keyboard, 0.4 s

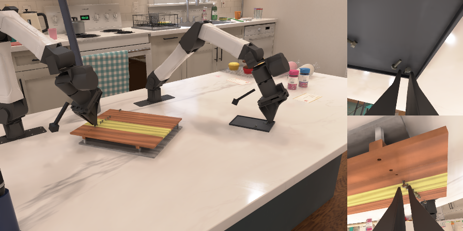R -287 390 932, 35 77 54, -85 0 53, 10. L 347 432 1016, 43 87 -24, 49 0 87, 12. Camera 1209, -1 37 93, 100 3 0

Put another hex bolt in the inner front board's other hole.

R> a2 r4 w1 L> a1 r3
